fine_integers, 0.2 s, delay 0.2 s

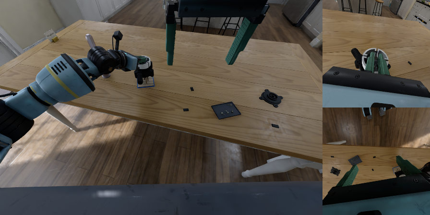R 425 -83 1109, 1 0 -100, 0 100 0, 110. L 737 82 909, 72 -54 -43, -60 -80 0, 11. Base. Head -1 54. Camera 205 -1 1245, 59 -1 -81, -2 -100 0
42467,-8339,110937,9,31358,20,11000,73672,8212,90901,22816,-7650,14337,1141,0,0,0,-183,9430

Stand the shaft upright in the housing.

42448,-8339,110940,7,31356,20,11000,73603,8260,89969,22808,-7651,14348,0,15,11,-1,-183,9430
